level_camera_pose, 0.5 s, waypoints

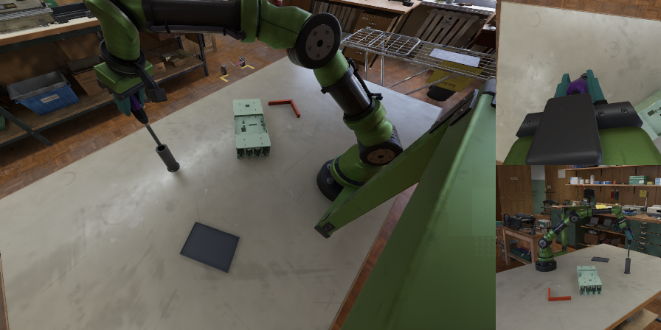R -300 257 373, -48 86 18, 41 4 91, 32. Camera 536, 0 81 58, 100 0 0
R425564343452586518541504591032

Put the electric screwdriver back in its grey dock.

R425580343452586518541504591000
